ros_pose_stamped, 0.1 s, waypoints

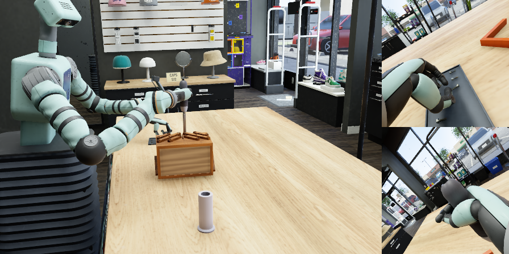R 558 -104 296, 13 99 -4, 99 -13 1, 0, tips 11 45 98, 17 26 97, 5 35 64. L 504 188 19, 14 -34 -93, -99 -6 -13, 0, tips 14 -30 91, 16 -49 92, 5 -37 63. Base. Camera 354 -1507 543, 16 95 -27, 99 -17 -3
right_pose: {position: {x: 0.5584, y: -0.1038, z: 0.2958}, orientation: {x: -0.540, y: -0.476, z: -0.525, w: 0.454}}
right_gripper: {position: 0.0000}
right_thumb: {thumb_x: 0.0108, thumb_y: 0.0455, thumb_z: 0.0980}
right_index: {index_x: 0.0172, index_y: 0.0265, index_z: 0.0966}
right_middle: {middle_x: 0.0050, middle_y: 0.0351, middle_z: 0.0643}
left_pose: {position: {x: 0.5037, y: 0.1882, z: 0.0187}, orientation: {x: 0.706, y: -0.684, z: 0.172, w: 0.072}}
left_gripper: {position: 0.0003}
left_thumb: {thumb_x: 0.0145, thumb_y: -0.0298, thumb_z: 0.0905}
left_index: {index_x: 0.0155, index_y: -0.0489, index_z: 0.0918}
left_middle: {middle_x: 0.0052, middle_y: -0.0365, middle_z: 0.0626}
base: {forward: 0.0000, left: 0.0000, turn_left: 0.000}

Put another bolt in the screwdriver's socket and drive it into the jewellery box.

right_pose: {position: {x: 0.5594, y: -0.1045, z: 0.2931}, orientation: {x: -0.535, y: -0.475, z: -0.531, w: 0.455}}
right_thumb: {thumb_x: 0.0196, thumb_y: 0.0584, thumb_z: 0.0920}
right_index: {index_x: 0.0192, index_y: 0.0168, index_z: 0.0890}
right_middle: {middle_x: 0.0051, middle_y: 0.0352, middle_z: 0.0607}
left_pose: {position: {x: 0.5041, y: 0.1879, z: 0.0185}, orientation: {x: 0.705, y: -0.685, z: 0.171, w: 0.069}}
left_gripper: {position: 0.0000}
left_thumb: {thumb_x: 0.0146, thumb_y: -0.0296, thumb_z: 0.0902}
left_index: {index_x: 0.0152, index_y: -0.0481, index_z: 0.0921}
left_middle: {middle_x: 0.0052, middle_y: -0.0366, middle_z: 0.0627}
base: {forward: 0.0000, left: 0.0009, turn_left: 0.000}
